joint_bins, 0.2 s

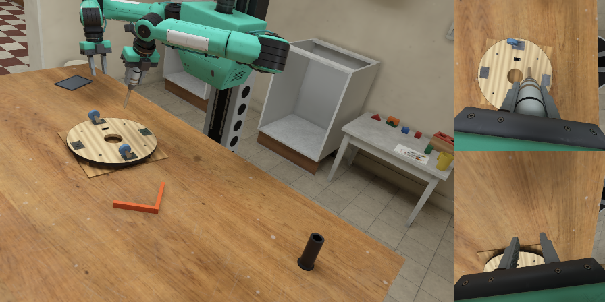R joints 79 61 -75 121 -85 85 -24, 486 -235 155, 0 24 -97, -99 11 3, 37. L joints 111 35 -101 103 -65 71 -40, 558 73 254, -1 -31 -95, -97 23 -7, 35. Torso joints 548. Base. Camera 1305 1000 752, -71 -47 -52, -63 75 19

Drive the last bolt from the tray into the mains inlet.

139 129 127 126 123 155 133 85 133 99 122 98 129 143 144 0 127 128 128 128
